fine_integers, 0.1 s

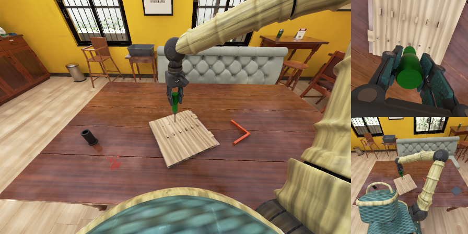R 629 -114 193, 1 1 -100, -14 99 1, 36. Base. Camera 130 -17 550, 71 -14 -69, -20 -98 0
62879,-11407,19325,-2214,31278,93,3579,0,0,0

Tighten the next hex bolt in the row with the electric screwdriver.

62888,-11429,18812,-2210,31276,14,0,2,1,2
